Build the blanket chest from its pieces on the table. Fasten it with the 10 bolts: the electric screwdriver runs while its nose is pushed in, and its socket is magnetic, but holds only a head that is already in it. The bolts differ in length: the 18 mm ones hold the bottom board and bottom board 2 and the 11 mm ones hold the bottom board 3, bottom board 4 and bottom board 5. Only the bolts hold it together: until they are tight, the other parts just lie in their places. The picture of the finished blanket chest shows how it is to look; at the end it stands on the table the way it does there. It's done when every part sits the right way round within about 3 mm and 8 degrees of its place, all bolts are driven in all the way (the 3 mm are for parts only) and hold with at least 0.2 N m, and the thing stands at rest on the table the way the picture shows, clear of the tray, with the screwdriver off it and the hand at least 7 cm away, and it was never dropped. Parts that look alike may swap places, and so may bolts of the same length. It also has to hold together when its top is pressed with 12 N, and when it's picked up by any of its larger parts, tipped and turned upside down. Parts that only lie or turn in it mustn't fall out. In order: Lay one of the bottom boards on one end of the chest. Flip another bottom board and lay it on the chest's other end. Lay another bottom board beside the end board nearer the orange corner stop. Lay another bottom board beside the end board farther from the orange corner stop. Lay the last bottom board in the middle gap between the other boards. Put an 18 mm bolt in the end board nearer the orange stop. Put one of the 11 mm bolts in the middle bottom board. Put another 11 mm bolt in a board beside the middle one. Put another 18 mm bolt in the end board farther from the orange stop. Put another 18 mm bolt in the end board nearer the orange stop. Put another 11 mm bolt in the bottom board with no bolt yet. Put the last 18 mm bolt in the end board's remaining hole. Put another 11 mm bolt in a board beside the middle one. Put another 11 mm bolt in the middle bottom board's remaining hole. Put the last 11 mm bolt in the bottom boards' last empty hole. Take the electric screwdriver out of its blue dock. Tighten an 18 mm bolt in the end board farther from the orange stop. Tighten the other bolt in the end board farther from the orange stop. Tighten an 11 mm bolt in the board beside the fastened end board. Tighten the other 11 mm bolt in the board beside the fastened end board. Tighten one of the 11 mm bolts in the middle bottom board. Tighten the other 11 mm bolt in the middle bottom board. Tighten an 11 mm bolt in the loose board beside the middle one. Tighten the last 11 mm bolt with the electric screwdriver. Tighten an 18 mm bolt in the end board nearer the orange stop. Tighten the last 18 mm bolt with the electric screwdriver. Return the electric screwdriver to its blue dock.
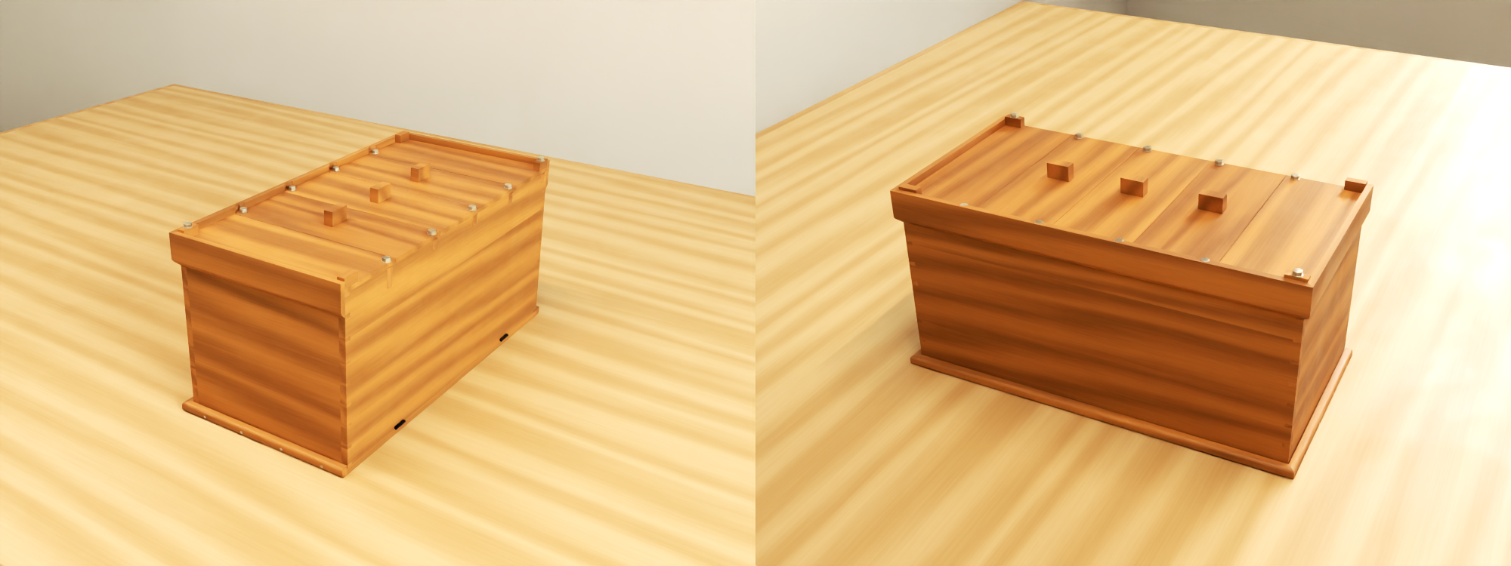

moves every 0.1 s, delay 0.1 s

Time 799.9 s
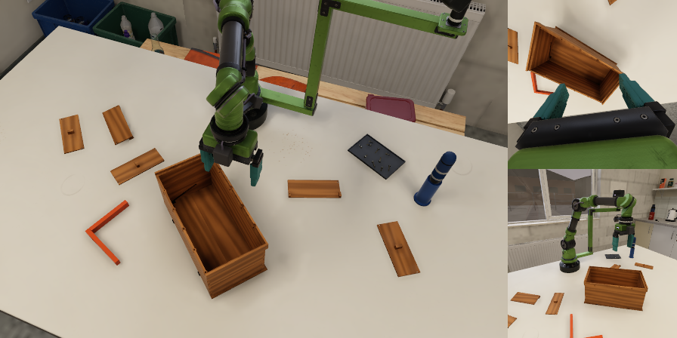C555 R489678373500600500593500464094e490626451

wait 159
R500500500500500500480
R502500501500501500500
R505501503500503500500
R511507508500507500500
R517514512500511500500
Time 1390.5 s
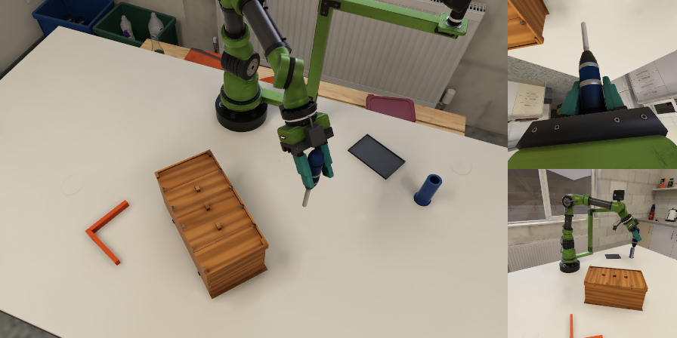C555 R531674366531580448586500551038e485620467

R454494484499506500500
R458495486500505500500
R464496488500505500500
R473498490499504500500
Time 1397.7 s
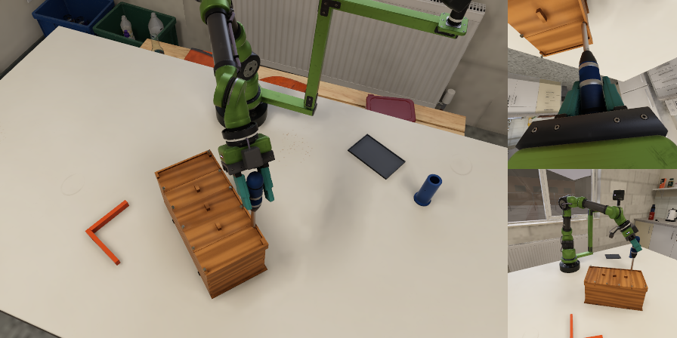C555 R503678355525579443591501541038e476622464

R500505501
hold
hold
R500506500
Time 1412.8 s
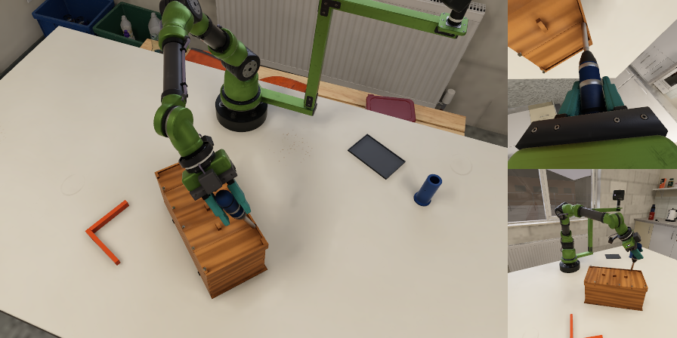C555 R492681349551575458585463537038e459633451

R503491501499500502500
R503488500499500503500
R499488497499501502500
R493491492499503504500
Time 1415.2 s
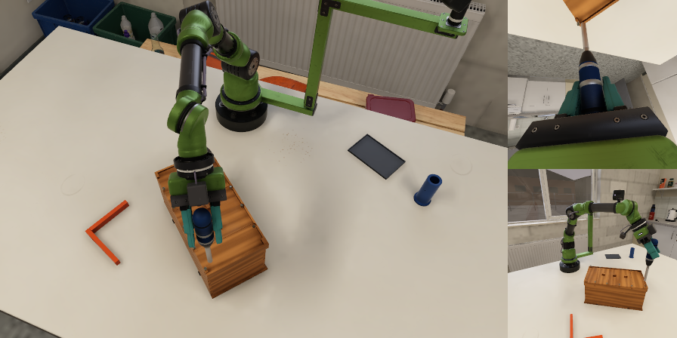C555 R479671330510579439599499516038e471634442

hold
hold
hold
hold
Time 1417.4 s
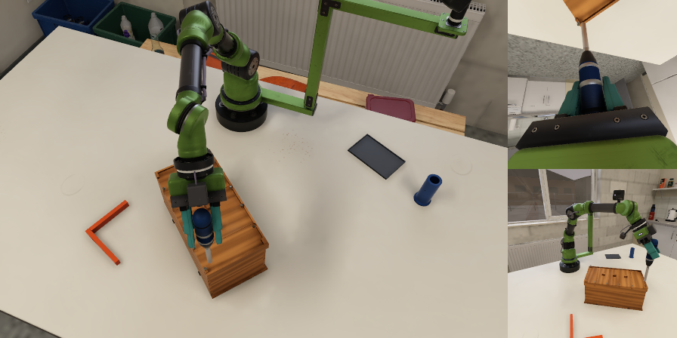C555 R478671330510579439599499516038e471634442

R497504498
R497504498
R497504498
R497504498
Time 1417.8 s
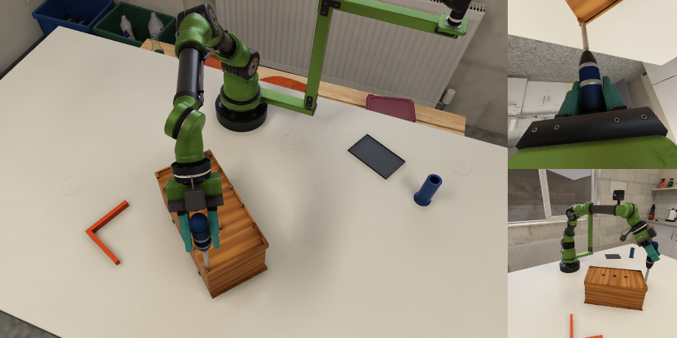C555 R477673329510579439599499516038e470635441

R497504498
R498503498
R498503499
hold
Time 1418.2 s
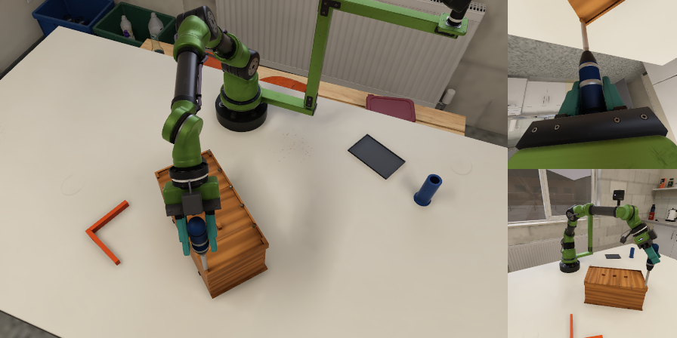C555 R476675328511578439599499516038e469636441

R500504500
R500504499501500501500
hold
R499504500
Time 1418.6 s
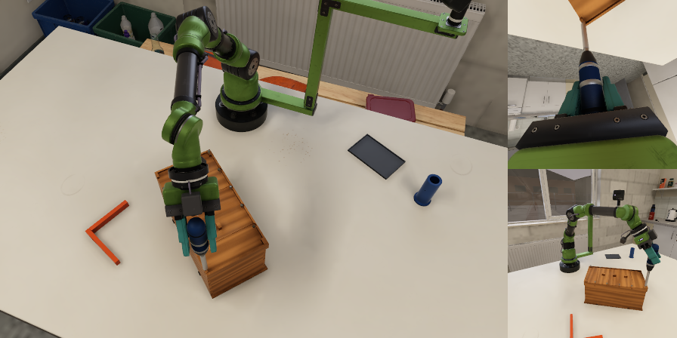C555 R476675328510578439599499516038e469636440

R499505500
R499506500
R500507500
R499507501
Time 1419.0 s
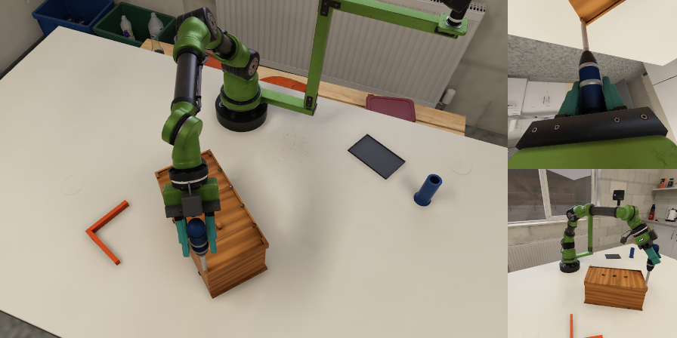C555 R476675328510579439599499516038e469636440

R499507501
hold
R500507500
hold
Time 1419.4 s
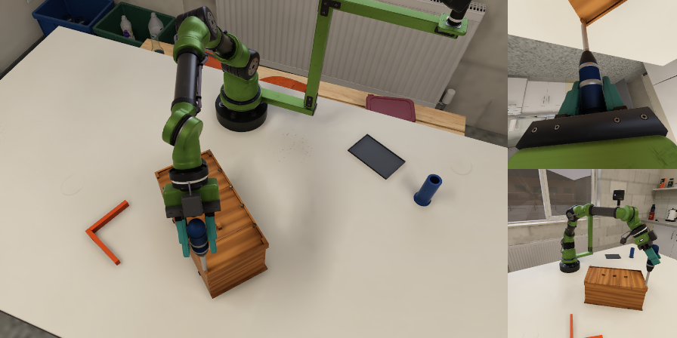C555 R476676328510578439599499516038e469636440

hold
hold
hold
R499506500
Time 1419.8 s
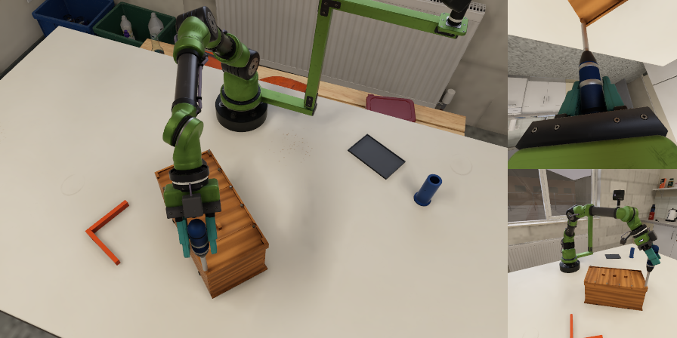C555 R476676328510578439599500516038e469636440

hold
hold
hold
hold
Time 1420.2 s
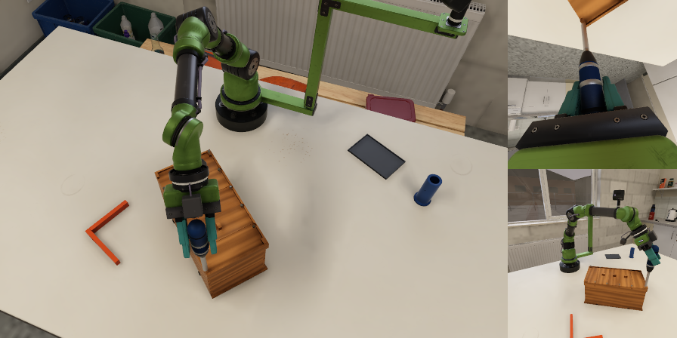C555 R476677328510578439599499516038e469636440

hold
R499506501
hold
hold
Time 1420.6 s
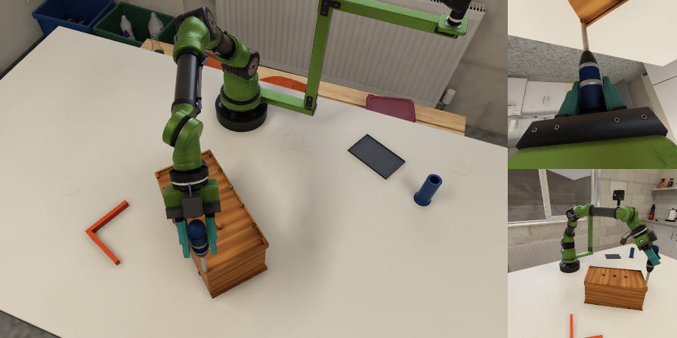C555 R476677328510578439599499516038e469636440

hold
hold
hold
hold
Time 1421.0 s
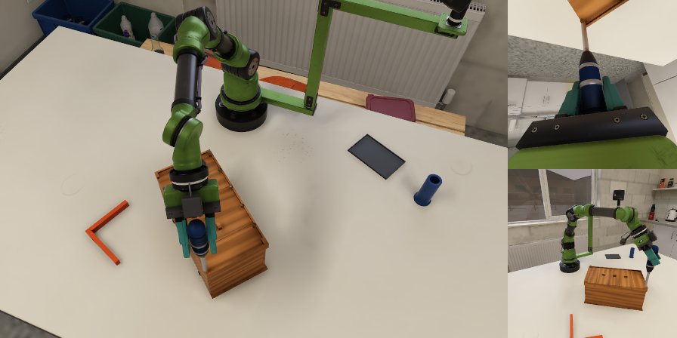C555 R476677328510578439599499516038e469636441

R499506500
hold
hold
hold
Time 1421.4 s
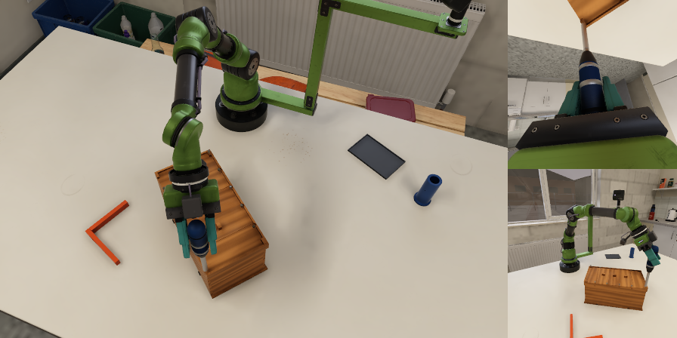C555 R476677328510578439599499516038e469636440

hold
R500506500
hold
hold
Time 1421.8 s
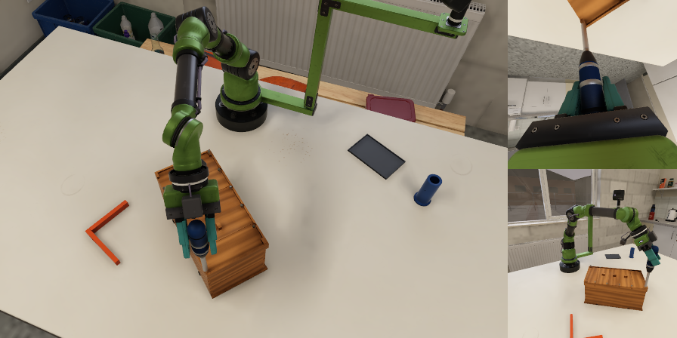C555 R476677328510578439599499516038e469636440

hold
hold
R499506501
hold
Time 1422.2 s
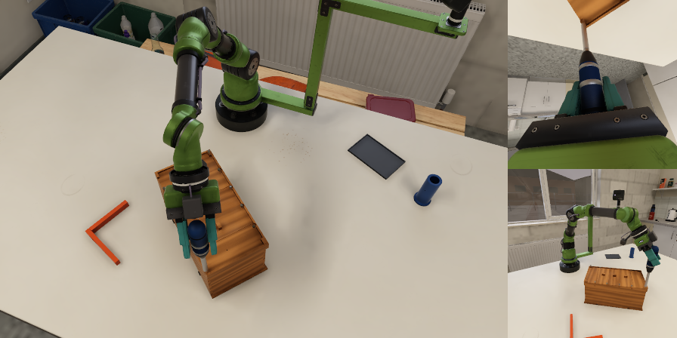C555 R476677328510579439599499516038e469636440

hold
hold
hold
hold
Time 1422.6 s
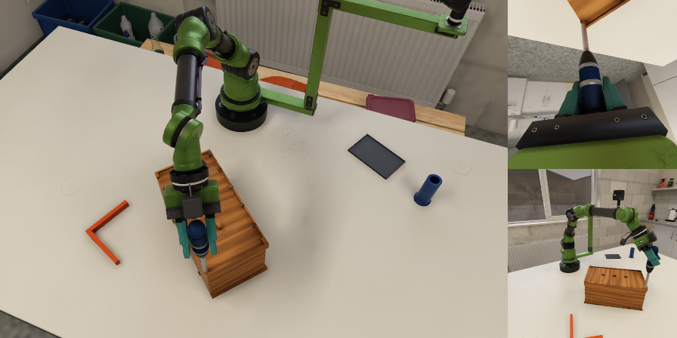C555 R476677328510578439599499516038e469636441

hold
hold
R499506500
hold
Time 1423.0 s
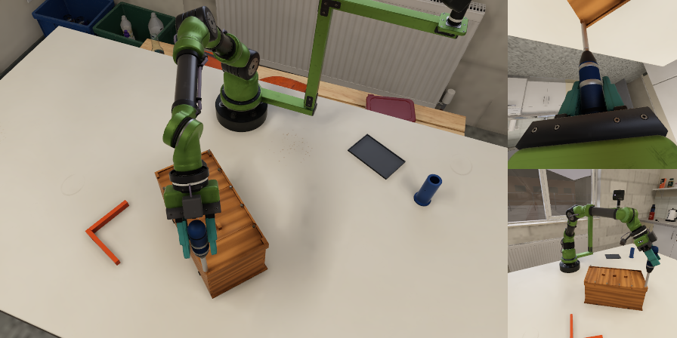C555 R476677328510578439599499516038e469636441

hold
hold
R499506501
hold
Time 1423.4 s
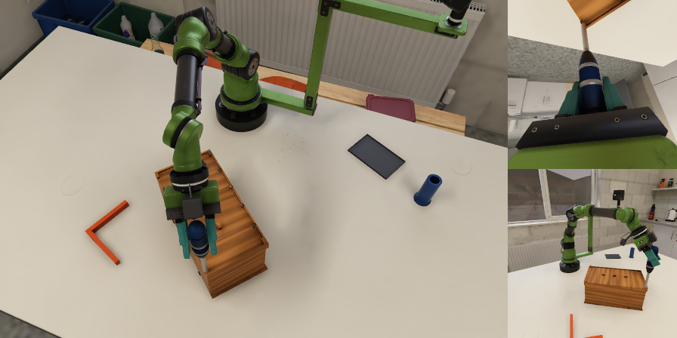C555 R476678328510578439599499516038e469636440

hold
R499506500
hold
hold
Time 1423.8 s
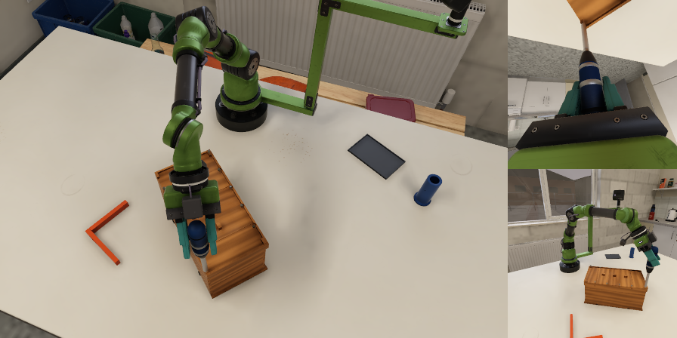C555 R476678328510578439599499516038e469636440

hold
R499506500
hold
hold
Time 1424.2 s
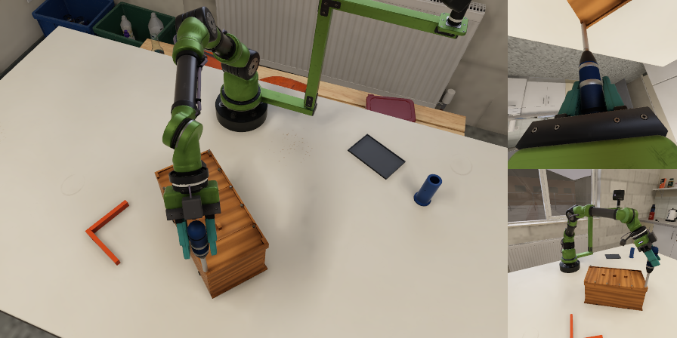C555 R476678328510578439599499516038e469636440

hold
hold
hold
hold
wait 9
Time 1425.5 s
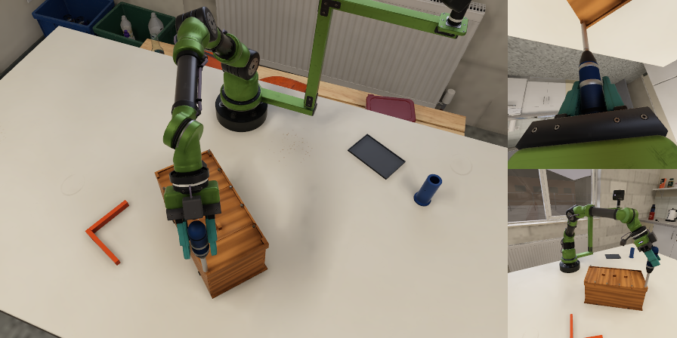C555 R476678328510579439599499516038e469636440

hold
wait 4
R499504501
R500502501
R498502502500500499500
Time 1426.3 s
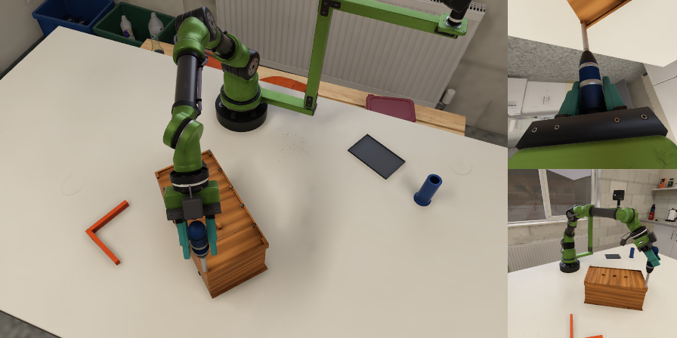C555 R476678328510578439599499516038e469636440

R495502503498500496500
R490502506496500492500
R487503509494500489500
R485504510493500487500
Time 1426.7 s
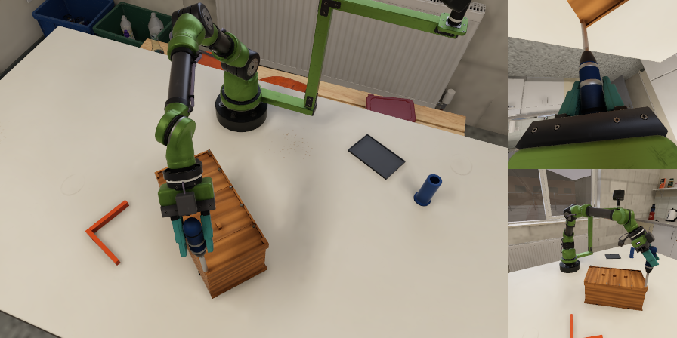C555 R474677329516575436598493516038e466635444

R484505510493500487500e470504519
R486506510494500488500
R487506509494500490500
R491504506497500493500
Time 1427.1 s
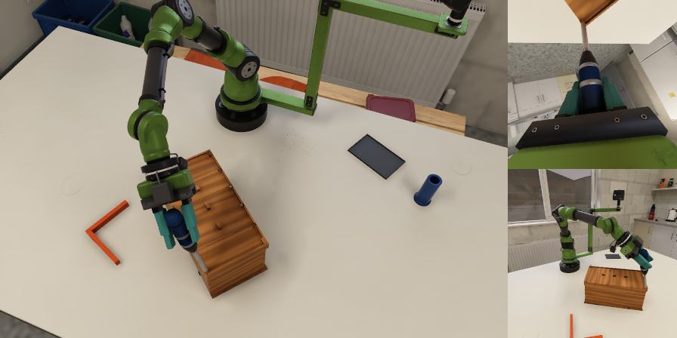C555 R467678333529562427595476518038e453636452

R495502503499500497500
R500498501501500501500
R503493500502500503500
R504490501503499504500
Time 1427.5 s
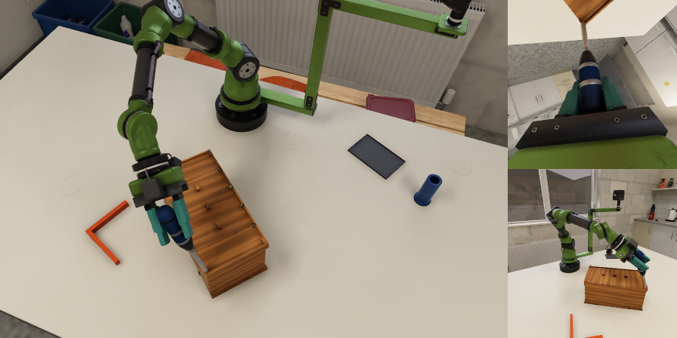C555 R464678334534556424593470519038e449637455

R505491503503497505500
R506494506504494509500
R510493510506490513500
R512494512507488515500
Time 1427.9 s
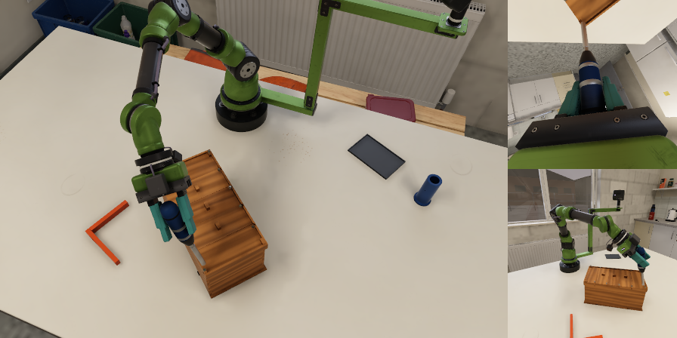C555 R467675336531564429595479522038e453635454

R511496513507487516500
R509497511506489513500
R505499507504493508500
R503500504502497504500
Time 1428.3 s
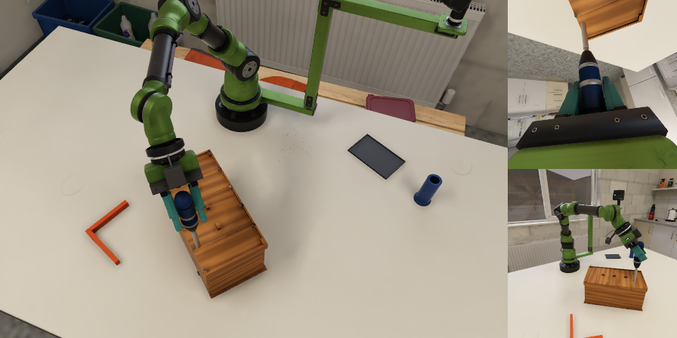C555 R471673341527577442592497538038e459633452

hold
hold
hold
hold
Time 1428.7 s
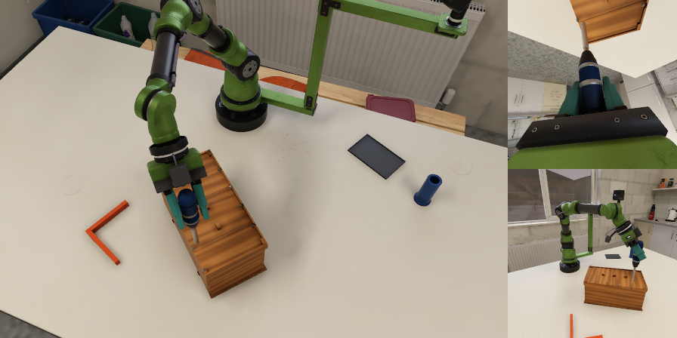C555 R472673342525579444591499540038e460632452

hold
hold
hold
hold
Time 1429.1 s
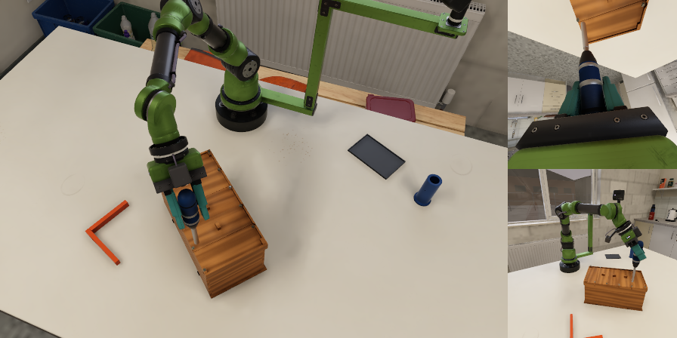C555 R472673342525579444592499540038e460632452

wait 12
R500500500
R498502500
R497504500501499500500
R497505499
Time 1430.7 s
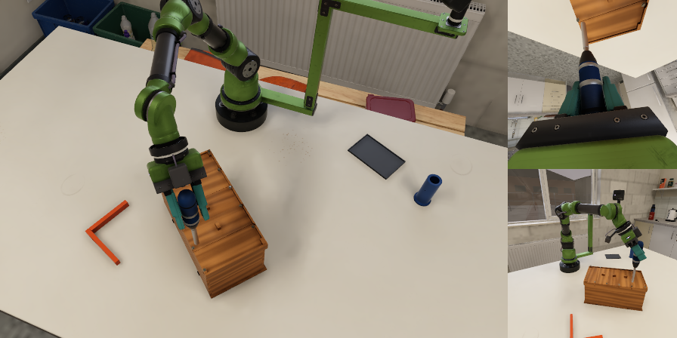C555 R472674342525579444592499540038e460632452

R498504499500500500500
R498504499
R497504499
R497505500
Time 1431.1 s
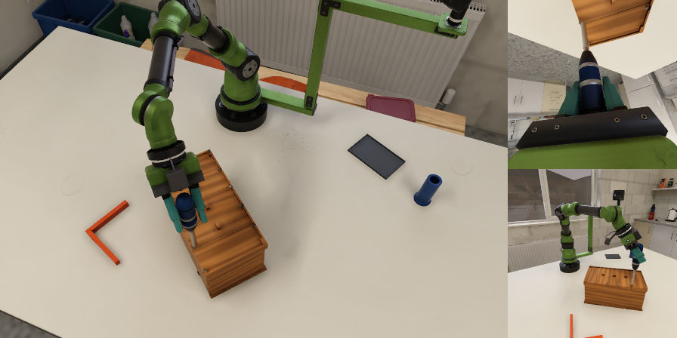C555 R471676341526579444591499541038e459633451

R497504500
R498503500
R498503500
R499504500
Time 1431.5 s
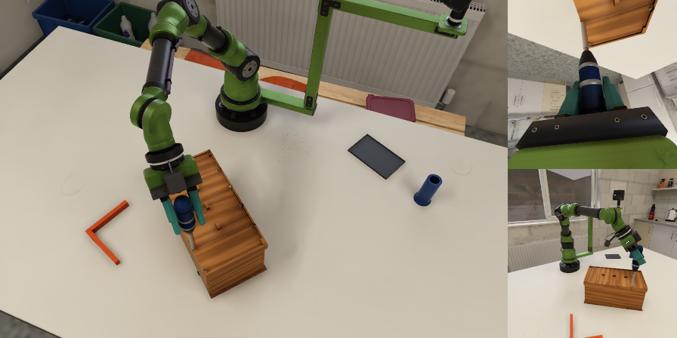C555 R470677341526579444591499541038e458634451

hold
hold
hold
R500504500
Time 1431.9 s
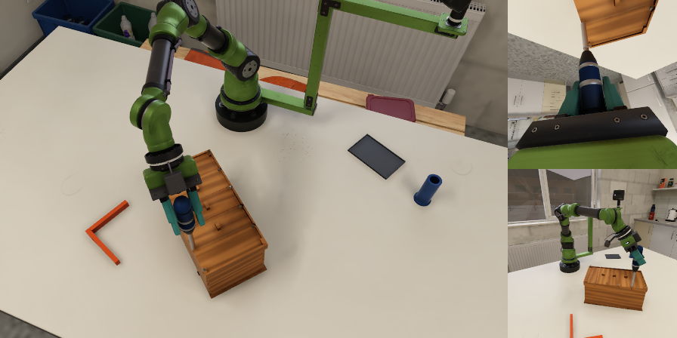C555 R469678341526578444591499541038e458634451

R500506500
R500507500
R499507500
hold
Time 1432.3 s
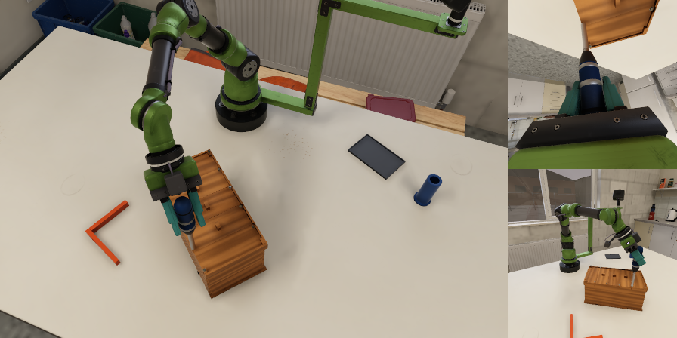C555 R470678341526579444591499541038e458634451

R500506501
R500506501
hold
hold
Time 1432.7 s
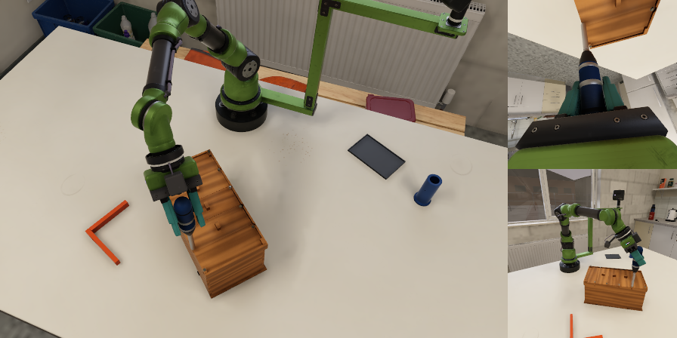C555 R469678341526578443591500541038e458634451

R500507501
hold
R500499500500500500500
R500499500501500500500
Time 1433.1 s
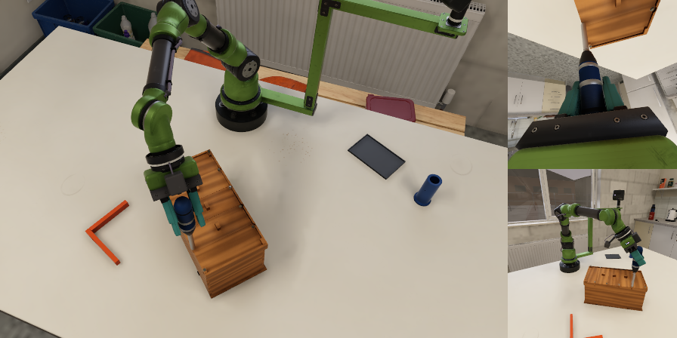C555 R469678341526578443591500541038e458634451

R500502500
hold
hold
hold
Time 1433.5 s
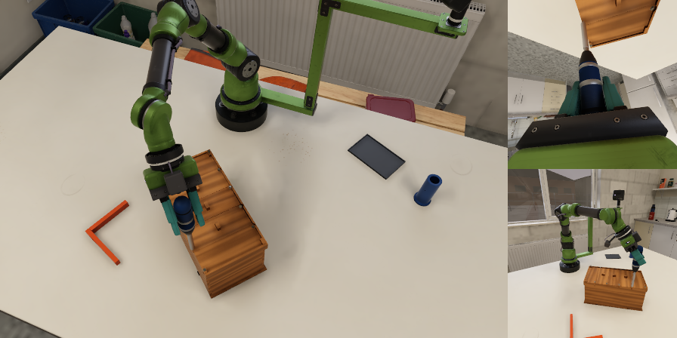C555 R469678341525578443591500541038e458634451

hold
hold
hold
hold
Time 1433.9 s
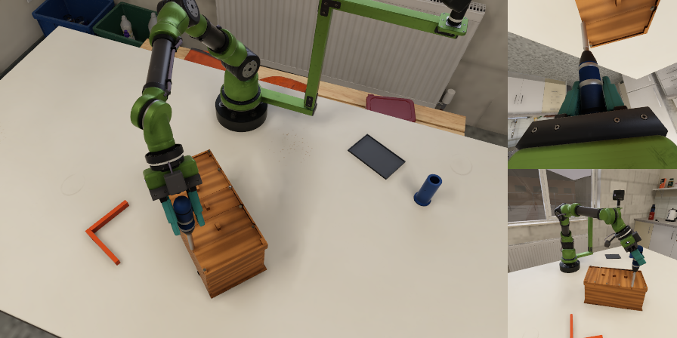C555 R469678341525578443591500541038e458634451

hold
hold
hold
R500502501
